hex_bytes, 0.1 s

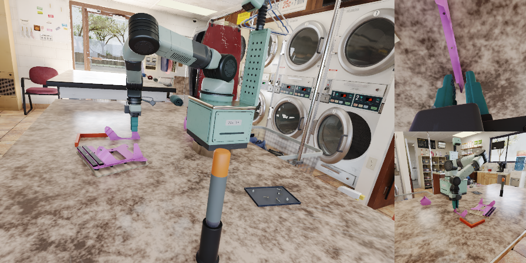R -281 317 1026, 1 100 -1, -41 1 91, 18. Camera 371, 3 28 96, 99 -10 0

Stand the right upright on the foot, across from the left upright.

800800800800800800FA8
